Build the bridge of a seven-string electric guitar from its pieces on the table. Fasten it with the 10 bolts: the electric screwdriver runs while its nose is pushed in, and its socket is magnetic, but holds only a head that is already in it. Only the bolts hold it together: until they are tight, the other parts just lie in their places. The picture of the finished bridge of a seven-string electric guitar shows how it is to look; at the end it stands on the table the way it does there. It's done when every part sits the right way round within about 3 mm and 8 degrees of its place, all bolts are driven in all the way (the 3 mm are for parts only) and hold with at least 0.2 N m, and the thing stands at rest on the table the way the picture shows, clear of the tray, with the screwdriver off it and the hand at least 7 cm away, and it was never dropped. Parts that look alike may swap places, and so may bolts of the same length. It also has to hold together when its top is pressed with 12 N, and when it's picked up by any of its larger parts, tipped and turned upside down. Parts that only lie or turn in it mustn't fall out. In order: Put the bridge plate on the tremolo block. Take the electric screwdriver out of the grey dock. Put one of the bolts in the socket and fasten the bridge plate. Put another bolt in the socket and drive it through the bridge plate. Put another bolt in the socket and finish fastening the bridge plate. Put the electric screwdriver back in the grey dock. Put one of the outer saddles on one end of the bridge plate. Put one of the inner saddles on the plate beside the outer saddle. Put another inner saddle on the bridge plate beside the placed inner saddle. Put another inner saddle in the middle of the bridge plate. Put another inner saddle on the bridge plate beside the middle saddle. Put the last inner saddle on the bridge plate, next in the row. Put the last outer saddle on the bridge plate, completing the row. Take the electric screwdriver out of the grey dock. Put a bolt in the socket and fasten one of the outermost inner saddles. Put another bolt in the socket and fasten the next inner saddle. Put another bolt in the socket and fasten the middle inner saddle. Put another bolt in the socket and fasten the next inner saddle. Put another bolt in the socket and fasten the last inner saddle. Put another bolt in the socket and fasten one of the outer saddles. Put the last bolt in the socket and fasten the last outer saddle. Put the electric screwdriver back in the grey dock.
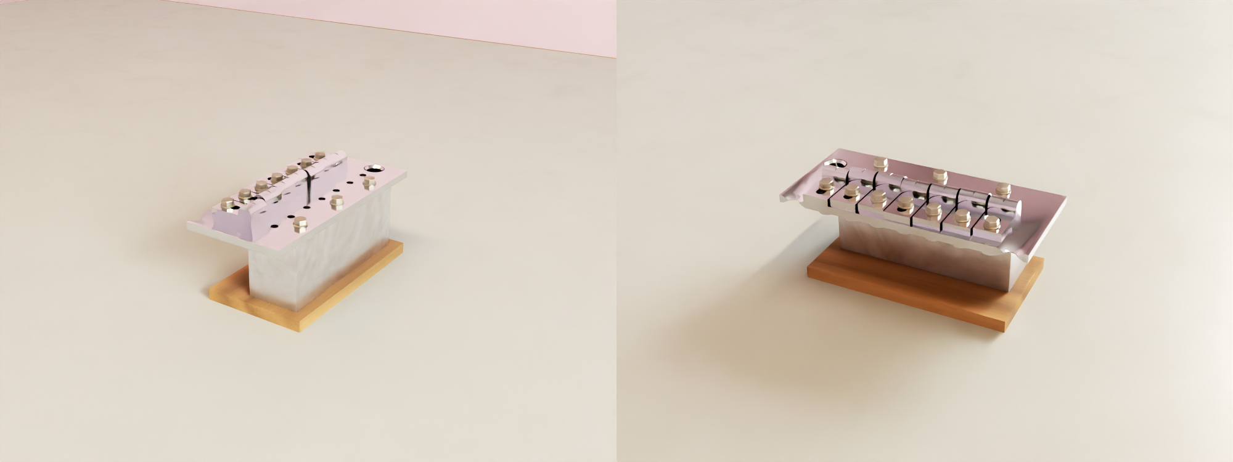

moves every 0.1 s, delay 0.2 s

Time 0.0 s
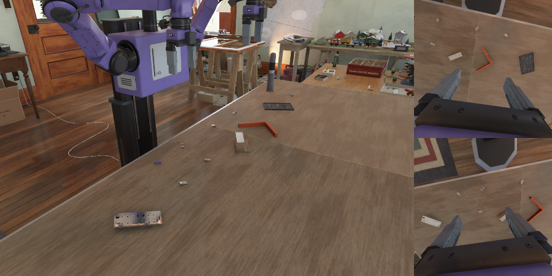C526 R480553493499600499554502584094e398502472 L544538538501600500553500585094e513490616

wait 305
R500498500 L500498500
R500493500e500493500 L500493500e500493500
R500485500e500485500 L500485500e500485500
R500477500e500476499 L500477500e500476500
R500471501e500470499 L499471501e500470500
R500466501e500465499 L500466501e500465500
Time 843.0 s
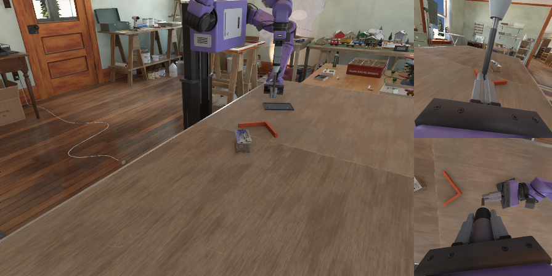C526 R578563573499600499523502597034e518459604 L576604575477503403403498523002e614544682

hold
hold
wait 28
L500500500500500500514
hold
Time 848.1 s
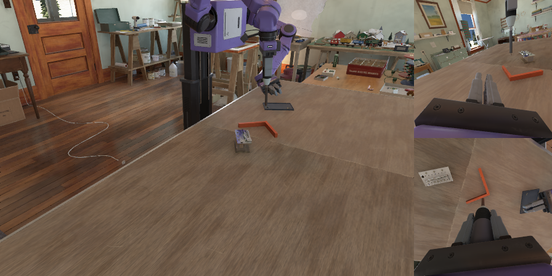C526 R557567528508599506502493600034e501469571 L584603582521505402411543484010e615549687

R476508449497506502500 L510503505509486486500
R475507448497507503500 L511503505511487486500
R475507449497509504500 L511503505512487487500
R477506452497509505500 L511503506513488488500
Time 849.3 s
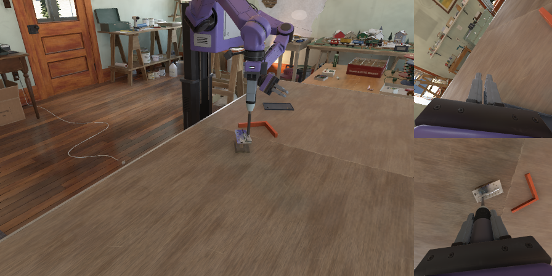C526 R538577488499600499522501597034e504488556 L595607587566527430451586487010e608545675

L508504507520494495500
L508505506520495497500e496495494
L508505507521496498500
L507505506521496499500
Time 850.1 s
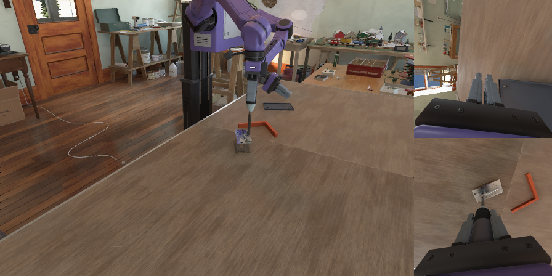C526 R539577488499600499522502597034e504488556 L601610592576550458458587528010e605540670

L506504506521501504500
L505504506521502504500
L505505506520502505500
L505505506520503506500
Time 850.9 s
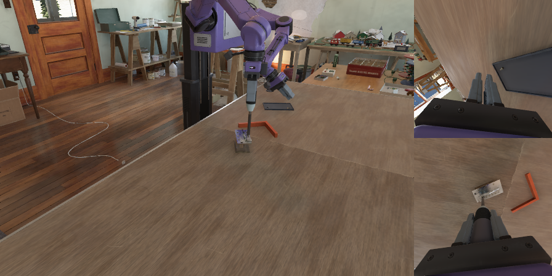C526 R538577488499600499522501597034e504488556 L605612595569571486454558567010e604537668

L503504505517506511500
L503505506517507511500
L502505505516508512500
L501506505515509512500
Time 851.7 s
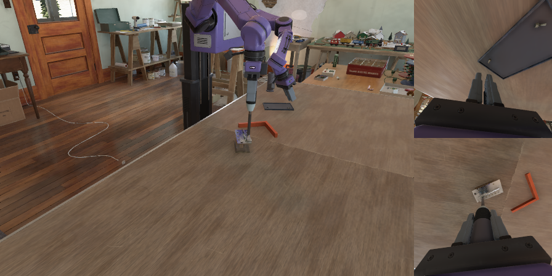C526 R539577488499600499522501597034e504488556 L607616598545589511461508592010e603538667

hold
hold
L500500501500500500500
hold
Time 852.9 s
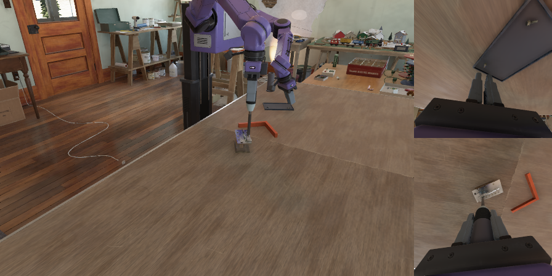C526 R539577488499600499522501597034e504488556 L607619598540590515464500593010e601540666

hold
hold
hold
hold
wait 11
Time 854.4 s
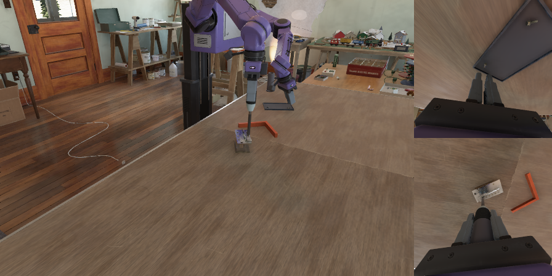C526 R539577488499600499522501597034e504488556 L607619598540590515464500593010e601540666

hold
hold
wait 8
L500501501
L500503501
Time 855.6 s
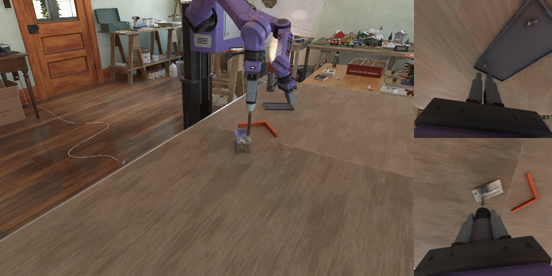C526 R539577488499600499522501597034e504488556 L607619598540590515464500593010e601540666

L500505501
L500506500
L500506500
L500506500
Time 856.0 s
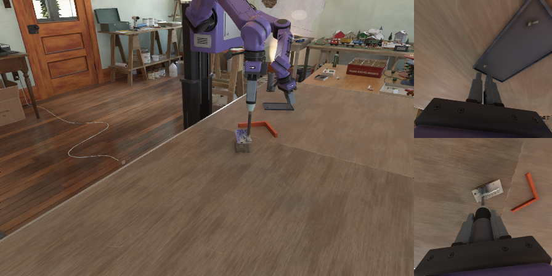C526 R539577488499600499522501597034e504488556 L607620599540590515464500593010e601540666

L500506501
L500506501
L500505500
L500505500
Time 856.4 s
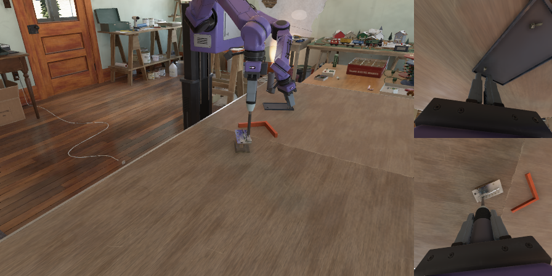C526 R539577488499600499522501597034e504488556 L607623598540590515464500593010e600542666

L500504500
L500503500
L500503501
L500503501
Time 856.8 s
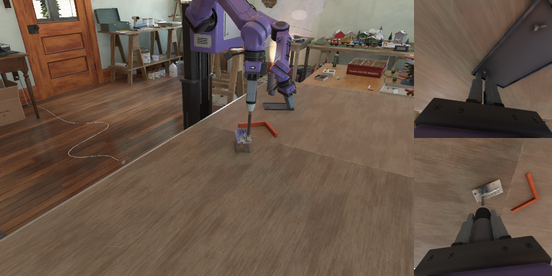C526 R539577488499600499522501597034e504488556 L607625598540590515464500593010e599543666

L500503501
L500500501
hold
hold
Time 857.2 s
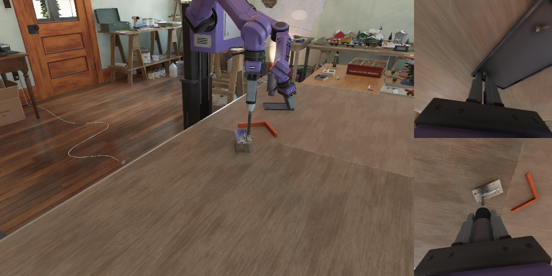C526 R538577488499600499522501597034e504488556 L607625598540590515464500593010e599543666

hold
hold
hold
hold
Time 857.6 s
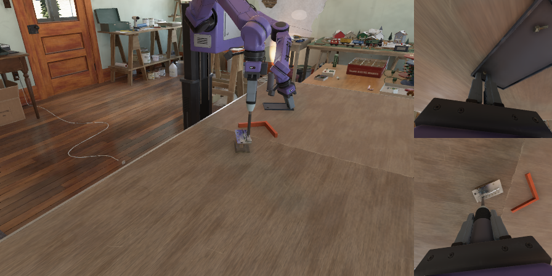C526 R538577488499600499522501597034e504488556 L607625598540590515464500593010e599543666

hold
L500499501500500500497
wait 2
L500499500
L499499500499500502500
L497500500498500506500
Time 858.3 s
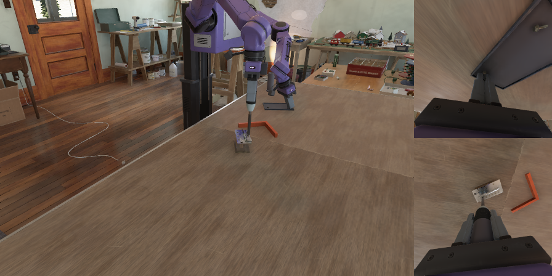C526 R539577488499600499522501597034e504488556 L607625599540590515464500593005e599543666

L496501501496500510500
L495502502496500512500
L494501502495500513500
L494501501495500513500
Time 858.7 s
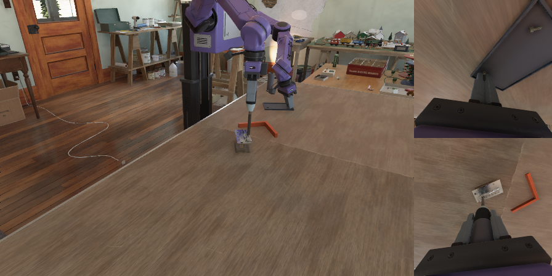C526 R539577488499600499522501597034e504488556 L606626599531594512464500593005e603544669

L495501501495500513500
L496502501495500513500
L497502501495500513500
L499502501495500513500
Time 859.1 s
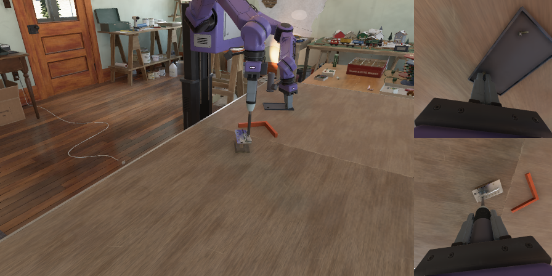C526 R538577488499600499522501597034e504488556 L604626599515599506464500593005e607546674

L500501501496500512500
L500501501
L500501500
hold
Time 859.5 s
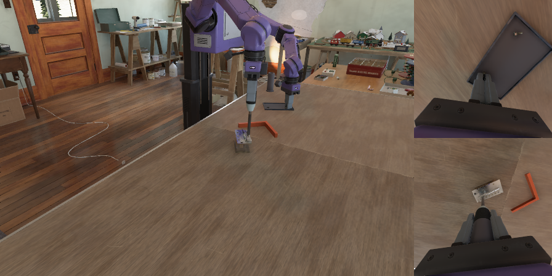C526 R539577488499600499522501597034e504488556 L604627599502600501464500593005e609548678

hold
L500500501500500500495
hold
hold
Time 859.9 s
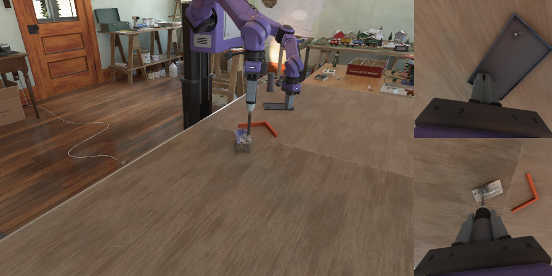C526 R538577488499600499522501597034e504488556 L604627599500600501465500594002e609548678

hold
hold
hold
hold
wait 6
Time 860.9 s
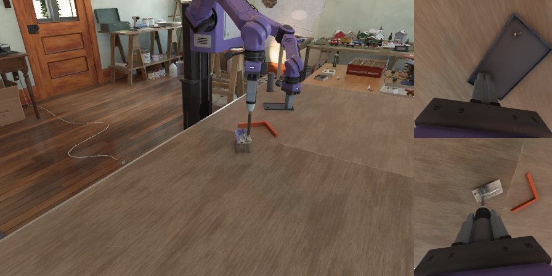C526 R538577488499600499522501597034e504488556 L604627599500600501465500594002e609548678

hold
hold
hold
hold
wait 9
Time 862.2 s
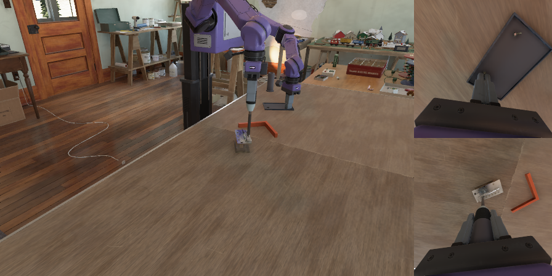C526 R538577488499600499522501597034e504488556 L604627599500600501465500594002e609548678

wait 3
R500499501
R500501501
R500503501
hold
R500501501
R500500501
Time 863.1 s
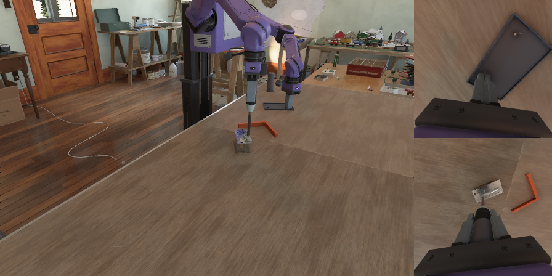C526 R538578488499600499522501597034e504489556 L604627599500600501465500594002e609548678

R500501501
hold
R500498501
R500498500
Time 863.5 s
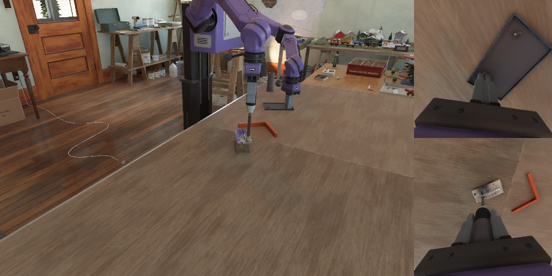C526 R539578489499600499522502597034e504489556 L604627599500600501465500593002e609548678

hold
hold
hold
hold
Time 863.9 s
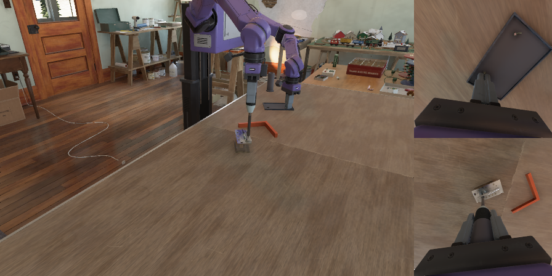C526 R539578488499600499522501597034e504489556 L604627599500600501465500594002e609548678

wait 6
R500497501
hold
hold
R500499502
R500500501
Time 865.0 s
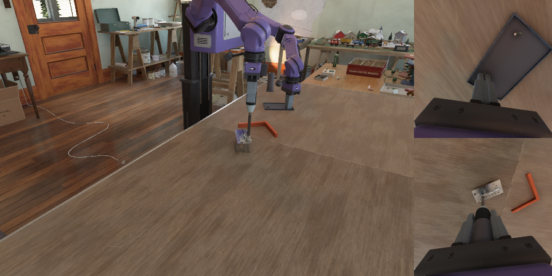C526 R539578488499600499522501597034e504489556 L604627599500600501465500594002e609548678

hold
hold
R501499500
R502499501
hold
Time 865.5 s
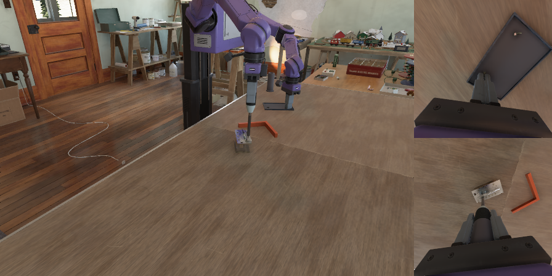C526 R539578489499600499522501597034e504489556 L604627599500600501465500594002e609548678

R501498502
R499498501
R498498501
hold
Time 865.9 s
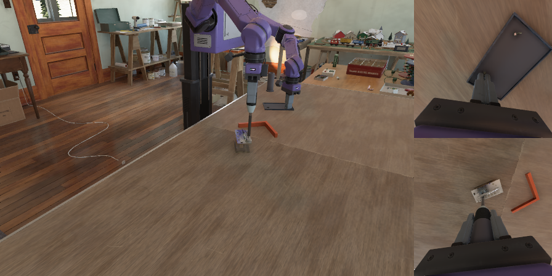C526 R539578489499600499522501597034e504489556 L604627599500600501465500593002e609548678

R500499500
hold
R501498500
hold
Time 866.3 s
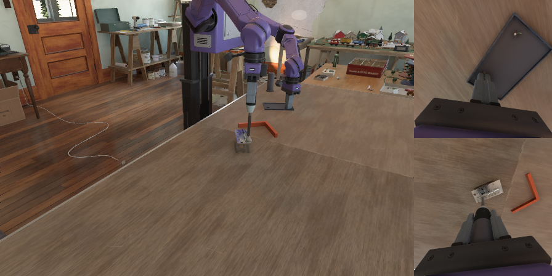C526 R539578489499600499522501597034e504489556 L604627599500600501465500594002e609548678

R500499501
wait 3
R500499500
hold
R500499501
R500499501
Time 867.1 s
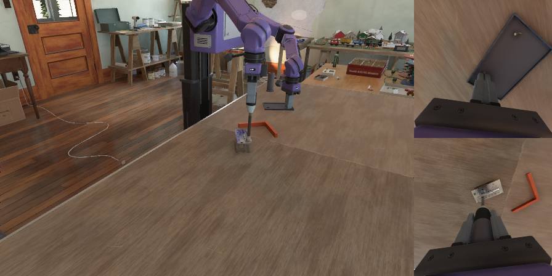C526 R539578489499600499522501597034e504489556 L604627599500600501465500593002e609548678

R500500501
hold
R500500500
R500500500
R500500501
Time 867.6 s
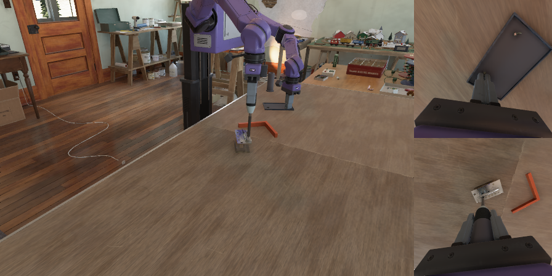C526 R539579489499600499522502597034e504489556 L604627599500600501465500593002e609548678

R500500501
R500501501
hold
hold
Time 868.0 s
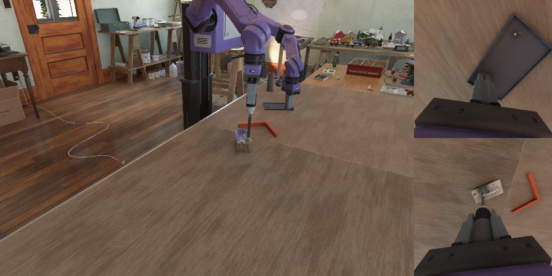C526 R539579489499600499522502597034e504490556 L604627599500600501465500593002e609548678

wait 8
R500502501
R499505501
R499507501
hold
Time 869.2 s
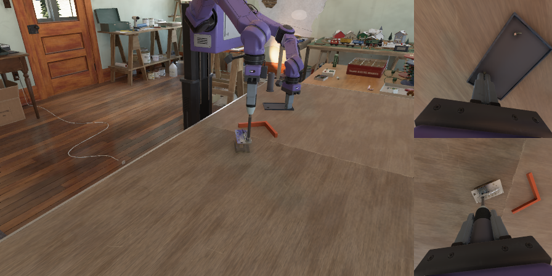C526 R539580489499600499522502597034e504490556 L604627599500600501465500594002e609548678

hold
R499505500
R499506500
hold
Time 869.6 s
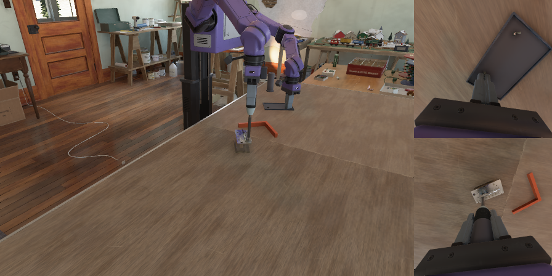C526 R539581489499600498522502597034e505490556 L604627599500600500465500593002e609549678

hold
R500506500
hold
hold
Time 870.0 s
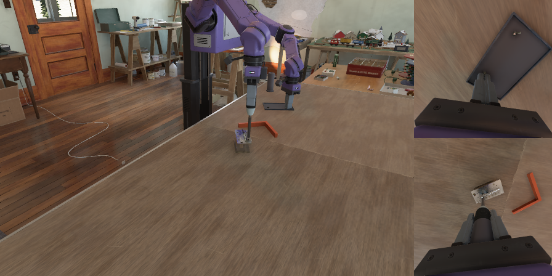C526 R539581489499600498522502597034e505490556 L604627600500600500465500594002e609549678

R499506500
hold
R499506500
hold
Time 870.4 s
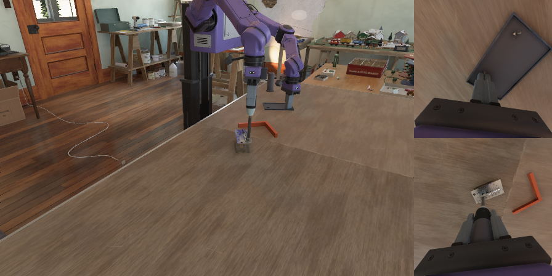C526 R539581489499600498522502597034e505490556 L604627600500600500465500594002e609548678

R499506500
R499507500
hold
R499506500
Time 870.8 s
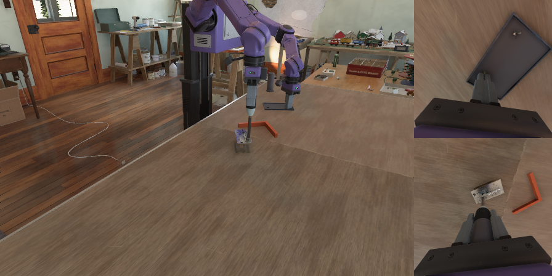C526 R539581489499600498522502597034e505490556 L604627600500600500465500594002e609548678

hold
hold
R499507500
hold
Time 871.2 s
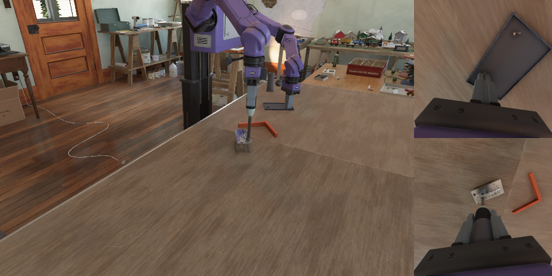C526 R539581489499600498522502597034e505491555 L604627600500600500465500593002e609549678

R499506500
hold
hold
R499507500
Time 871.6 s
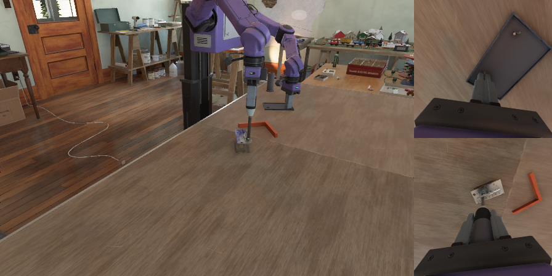C526 R539581489499600498522502597034e505491555 L604627600500600500465500593002e609548678

hold
R499506500
hold
hold
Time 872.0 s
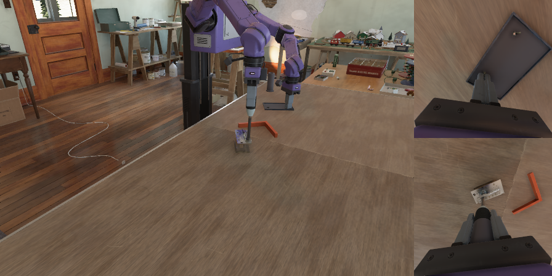C526 R539582489499600498522502597034e505491555 L604627600500600500465500593002e609548678

R499506500
hold
hold
R499506500
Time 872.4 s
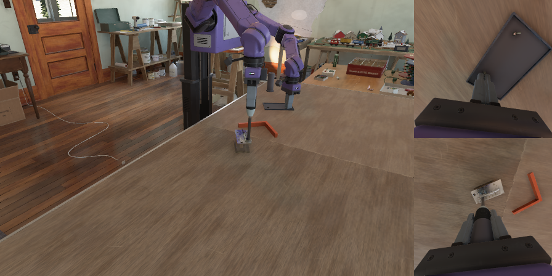C526 R539582489499600498522502597034e505491555 L604627600500600500465500594002e609548678

hold
R499506500
hold
hold
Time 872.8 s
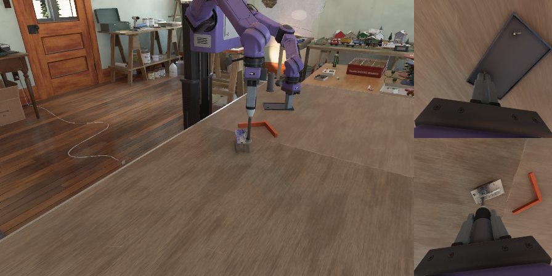C526 R539582489499600498522502597034e505491555 L604627600500600500465500594002e609548678

hold
hold
hold
hold
